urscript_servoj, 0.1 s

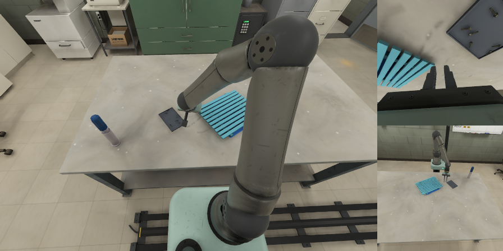R joints 9 29 35 126 -94 32 -65, 532 125 70, 54 -10 -84, 18 98 0, 17. Torso joints 430. Base. Camera 5 148 671, 57 -1 -82, -2 -100 0
servoj([0.1539, 0.4999, 0.6176, 2.2032, -1.6379, 0.5563, -1.1416])
rq_move(216)
set_torso([0.430])
set_base([0.000, 0.000, 0.0000])

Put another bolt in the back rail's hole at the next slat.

servoj([0.0491, 0.5404, 0.6164, 2.2453, -1.9408, 0.6808, -0.8406])
